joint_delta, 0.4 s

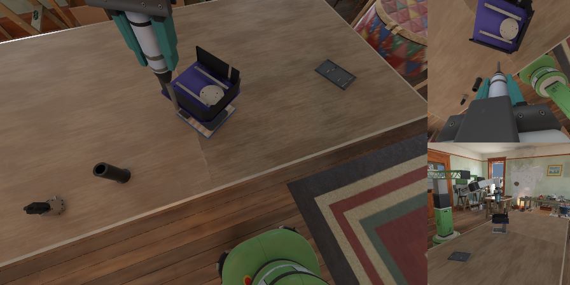R joints 30 102 -73 123 109 -98 127, 729 184 339, 0 0 -100, -52 -85 0, 36. Torso joints 381. Base. Head -20 68. Camera 495 176 516, 34 -13 -93, -34 -94 0

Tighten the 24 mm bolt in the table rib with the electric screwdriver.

R600462501525474484420465 E499500
